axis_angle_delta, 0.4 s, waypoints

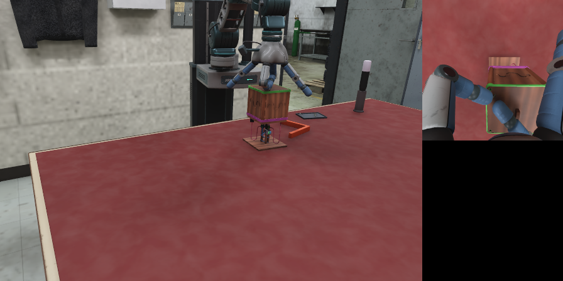R 702 -56 949, 0 0 -100, -80 60 0, 7, tips 0 -13 127, 124 0 138, 0 13 128, -124 0 138. Base. Camera 1627 -490 1169, -90 25 -36, 26 97 2

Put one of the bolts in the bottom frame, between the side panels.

position: 0.0 -0.1 -0.6; rotation: 0.03 -0.42 0.91 0.2; gripper: 0.7; index: 0.0 0.0 0.1; middle: 0.0 0.0 0.0; ring: 0.0 0.0 0.0
base: 0.0 0.0 0.0
